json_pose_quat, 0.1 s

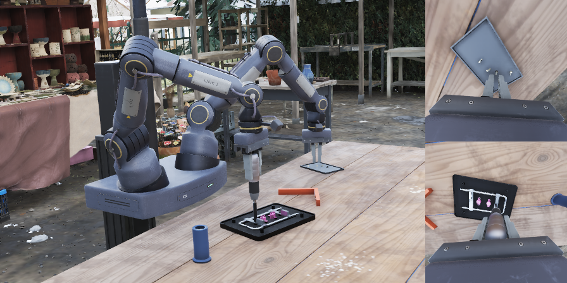R 468 -121 162, 1 0 -100, 0 -100 0, 35. L 338 558 29, 0 -1 -100, -89 -46 0, 9. Base. Camera 1277 -1398 583, -58 79 -21, 81 58 -6
{"right": {"position": [0.468, -0.121, 0.162], "rotation": [0.001, 1.000, 0.000, 0.004], "gripper": 0.035}, "left": {"position": [0.338, 0.558, 0.029], "rotation": [0.003, 0.854, -0.520, 0.002], "gripper": 0.009}, "base": [0.000, 0.000, 0.000]}

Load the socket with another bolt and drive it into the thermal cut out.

{"right": {"position": [0.468, -0.122, 0.159], "rotation": [0.003, 1.000, 0.000, 0.001], "gripper": 0.000}, "left": {"gripper": 0.010}}
